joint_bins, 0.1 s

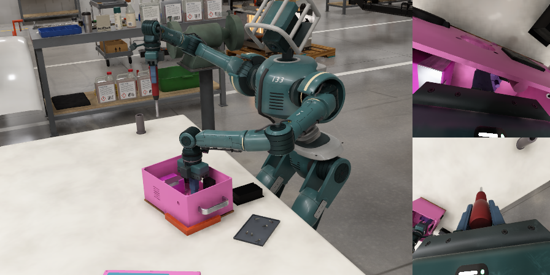R joints 132 64 -105 93 -71 112 64, 417 -378 327, 2 0 -100, -56 -83 -1, 34. L joints 81 24 -90 81 -97 86 -109, 517 100 35, 0 1 -100, -25 97 1, 0. Torso joints 299. Base. Camera 1201 1392 833, -46 -80 -38, -86 51 -5

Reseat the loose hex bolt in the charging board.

128 128 128 128 128 128 128 1 128 129 128 129 128 128 128 1 128 128 128 128
